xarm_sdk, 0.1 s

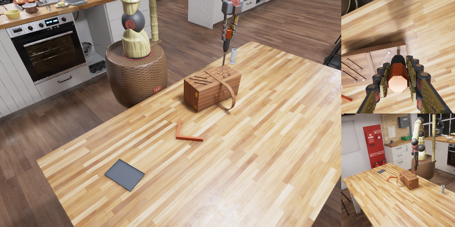R 443 315 1096, -1 -1 -100, 35 94 -1, 32. Base. Camera 1090 -684 1587, -55 49 -67, 68 73 -2
arm.set_servo_cartesian([442.8, 315.3, 1095.6, -179.4, -0.5, 159.8])
arm.set_gripper_position(203)
base.move(0.0, 0.0, 0.0)

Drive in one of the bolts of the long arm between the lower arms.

arm.set_servo_cartesian([441.2, 313.6, 1090.9, -179.1, -0.7, 159.8])
arm.set_gripper_position(0)
